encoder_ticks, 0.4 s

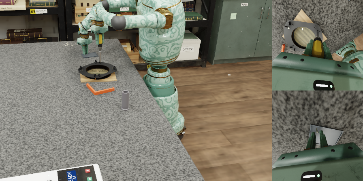R joints 90 39 -105 88 106 -81 131, 525 -227 24, -1 1 -100, -84 -55 0, 15. L joints 103 18 -92 100 126 -107 55, 456 27 194, 0 0 -100, -88 -47 0, 29. Torso joints 278. Base. Camera 816 2150 975, -25 -84 -47, -96 27 4
3069,2494,850,3046,3252,1131,3534,15,3217,2248,998,3187,3485,834,2669,29,278,0,0,2048

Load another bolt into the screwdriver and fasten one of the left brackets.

3068,2493,850,3045,3253,1131,3534,15,3211,2248,995,3187,3474,837,2669,19,278,0,0,2048
